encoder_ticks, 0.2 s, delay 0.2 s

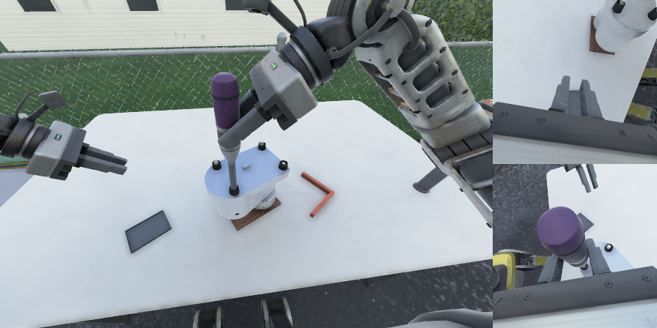R joints 75 38 -47 122 -76 76 -6, 340 -6 352, 1 74 -67, 100 -1 0, 36. L joints 60 79 -55 112 -67 66 -43, 420 251 226, 22 -61 -76, -94 -34 -1, 18. Torso joints 383. Base. Head -7 45. Camera 120 -10 498, 70 -8 -71, -12 -99 0
2904,2479,1508,3440,1179,2918,1978,36,2733,2945,1421,3327,1290,2796,1561,18,383,0,0,2048,1971,2561

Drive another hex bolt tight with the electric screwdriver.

2896,2480,1506,3444,1174,2911,1975,26,2733,2945,1421,3326,1291,2797,1561,18,382,0,0,2048,1972,2561
